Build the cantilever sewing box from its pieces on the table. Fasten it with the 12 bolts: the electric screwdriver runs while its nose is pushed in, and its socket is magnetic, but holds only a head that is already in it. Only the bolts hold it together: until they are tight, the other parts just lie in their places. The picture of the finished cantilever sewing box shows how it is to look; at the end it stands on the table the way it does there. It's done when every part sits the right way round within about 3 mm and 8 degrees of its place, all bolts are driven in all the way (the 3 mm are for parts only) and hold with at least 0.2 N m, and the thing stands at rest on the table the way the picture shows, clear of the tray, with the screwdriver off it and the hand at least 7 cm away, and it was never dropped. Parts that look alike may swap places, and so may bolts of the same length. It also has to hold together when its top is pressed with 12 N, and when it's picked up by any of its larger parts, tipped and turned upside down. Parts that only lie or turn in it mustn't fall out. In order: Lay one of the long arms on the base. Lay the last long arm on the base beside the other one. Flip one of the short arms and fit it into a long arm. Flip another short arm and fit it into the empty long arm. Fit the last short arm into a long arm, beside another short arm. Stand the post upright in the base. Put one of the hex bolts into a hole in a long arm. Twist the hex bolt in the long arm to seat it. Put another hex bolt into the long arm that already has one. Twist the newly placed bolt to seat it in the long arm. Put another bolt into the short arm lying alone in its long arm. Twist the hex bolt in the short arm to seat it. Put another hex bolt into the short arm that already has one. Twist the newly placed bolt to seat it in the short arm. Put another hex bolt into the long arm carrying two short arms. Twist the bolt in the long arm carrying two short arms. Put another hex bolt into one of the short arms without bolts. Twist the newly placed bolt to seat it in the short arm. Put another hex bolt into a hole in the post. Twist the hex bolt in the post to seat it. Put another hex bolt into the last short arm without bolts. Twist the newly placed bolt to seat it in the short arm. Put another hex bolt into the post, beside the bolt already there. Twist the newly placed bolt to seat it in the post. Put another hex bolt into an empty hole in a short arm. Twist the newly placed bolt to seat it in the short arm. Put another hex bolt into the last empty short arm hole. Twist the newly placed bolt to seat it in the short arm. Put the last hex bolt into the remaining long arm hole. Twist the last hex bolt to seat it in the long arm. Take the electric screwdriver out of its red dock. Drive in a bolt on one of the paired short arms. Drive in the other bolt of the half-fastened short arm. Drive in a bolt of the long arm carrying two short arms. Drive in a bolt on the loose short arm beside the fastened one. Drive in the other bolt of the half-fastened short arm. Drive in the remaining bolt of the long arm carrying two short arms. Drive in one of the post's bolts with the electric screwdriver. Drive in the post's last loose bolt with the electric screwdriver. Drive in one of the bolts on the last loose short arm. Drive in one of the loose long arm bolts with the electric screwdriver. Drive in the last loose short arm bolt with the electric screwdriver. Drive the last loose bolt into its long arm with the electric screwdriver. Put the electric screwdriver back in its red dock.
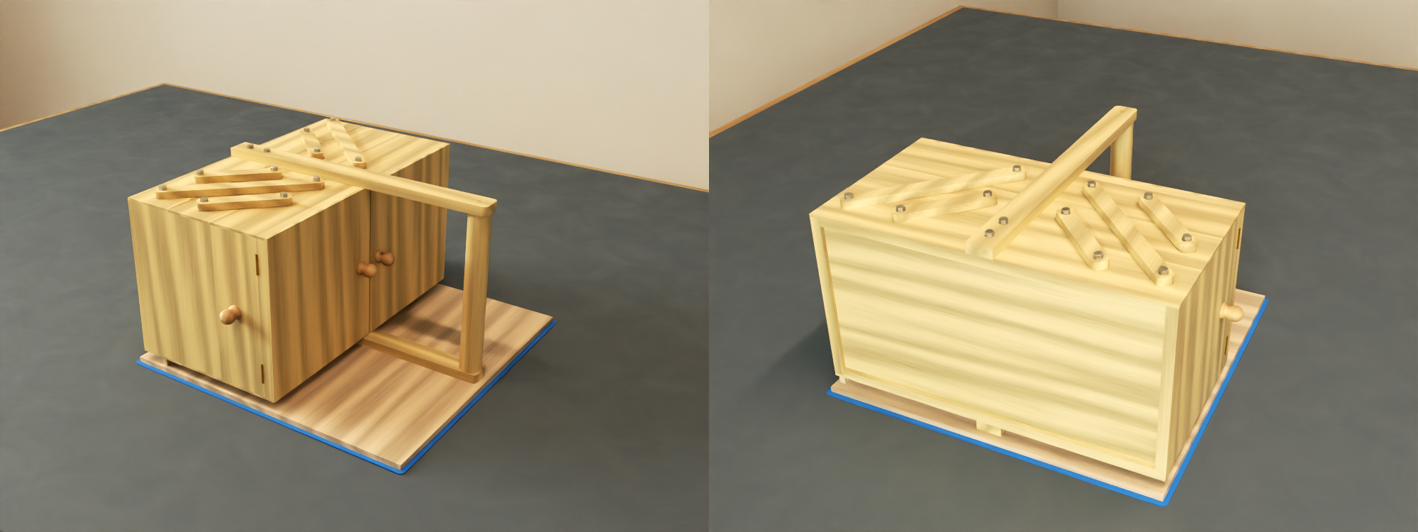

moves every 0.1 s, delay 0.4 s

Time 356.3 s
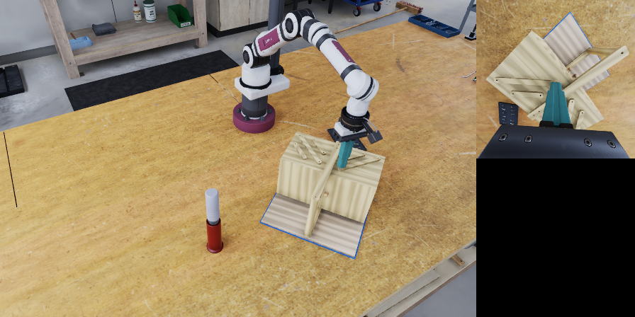C542 R573677442500600502406501467000

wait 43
R501499501
R503491504499499500500
R507483509498496499500
R514482518497490500500
R520485525497485501514
R521489529498483501508
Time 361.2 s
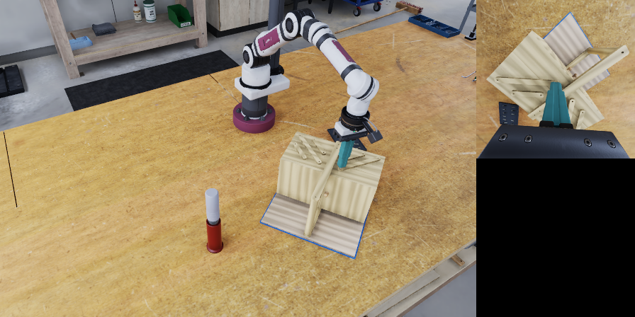C542 R573677442500600502405501467000

R520493530498483501500
R520496530498483502500
R519498531499482502507
R517499532499482502500
R516501533499482502500
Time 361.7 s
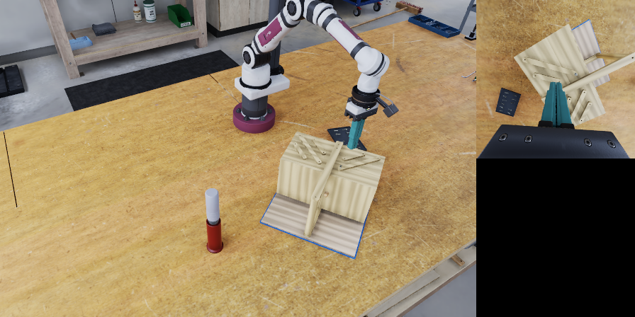C542 R582668454500600496416498446006

R515504533500482502500
R513506533500483502500
R512507533500483502500
R511509533500482502500
R509511533501482503500
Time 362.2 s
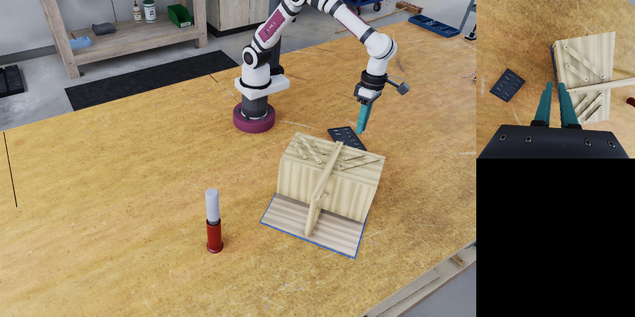C542 R592668472498600491439492421013

R508514532501483504500
R507517531502483504500
R505520531502483504500
R503524530502483505500
R502528528503484506500
